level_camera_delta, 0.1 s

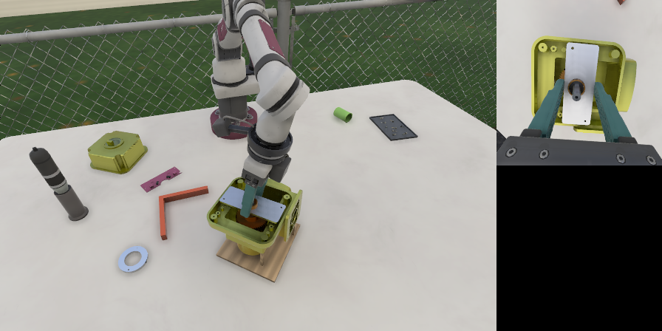R -7 411 369, -19 98 10, 46 0 89, 45. Camera 561, -2 65 76, 100 4 0

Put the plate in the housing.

R499500500499500497490
